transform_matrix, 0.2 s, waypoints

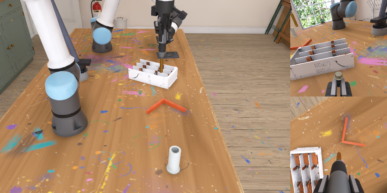R 461 -204 1087, -1 -1 -100, -50 -87 2, 32. L 474 225 875, -47 -81 -36, -82 55 -17, 4. Camera 396 -1185 1437, -1 83 -56, 100 1 0
right matrix: 0.866 -0.500 -0.008 0.461 -0.500 -0.866 -0.014 -0.204 0.000 0.016 -1.000 1.087; gripper: 0.032
left matrix: -0.332 -0.820 -0.467 0.474 -0.219 0.548 -0.807 0.225 0.918 -0.166 -0.361 0.875; gripper: 0.004

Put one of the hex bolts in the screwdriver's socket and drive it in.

right matrix: 0.866 -0.500 -0.011 0.458 -0.500 -0.866 0.007 -0.151 -0.013 -0.001 -1.000 1.090; gripper: 0.022
left matrix: -0.163 -0.860 -0.483 0.466 -0.212 0.509 -0.834 0.206 0.964 -0.034 -0.265 0.874; gripper: 0.000
